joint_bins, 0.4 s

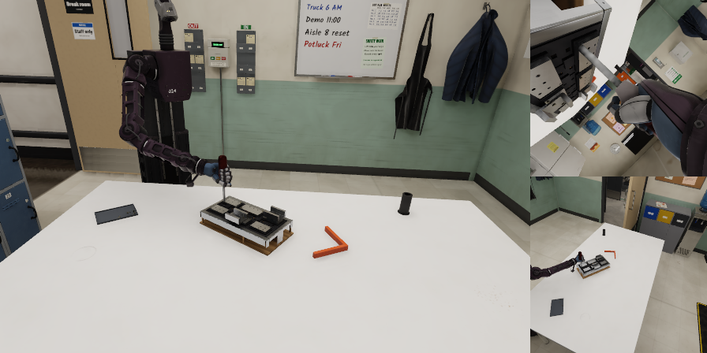R joints 33 25 -49 67 -6 3 -47, 652 -91 167, 99 -10 -10, 8 98 -16, 0, tips 30 53 86, 16 29 60, 5 28 60, -7 24 57, -18 24 55. Torso joints 773. Base. Camera 1539 -703 671, -68 61 -41, 66 75 2

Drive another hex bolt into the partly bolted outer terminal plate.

128 128 128 127 128 129 128 0 128 128 128 128 128 128 128 128 128 128 128 128 128 128 128 128 128 128 128
